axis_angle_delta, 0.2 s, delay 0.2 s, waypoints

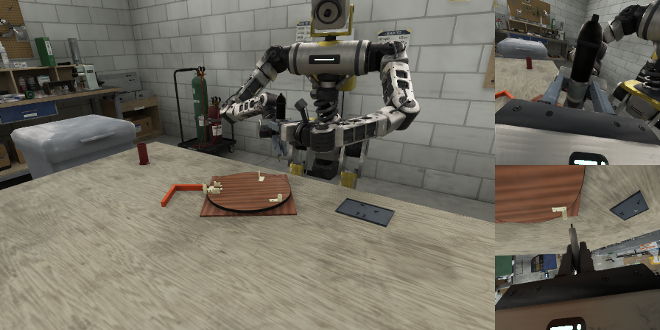R 441 -30 160, 57 49 -66, -66 75 -2, 10. L 423 -45 248, -56 -83 0, -83 56 -3, 51. Base. Camera 1280 328 481, -80 -47 -37, -49 87 -4

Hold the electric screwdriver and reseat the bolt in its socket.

right position: -0.1 0.0 0.1; gripper: 0.7
left position: -0.1 0.0 0.0; rotation: 0.84 0.50 0.21 0.1; gripper: 4.2
base: 0.0 0.0 0.0
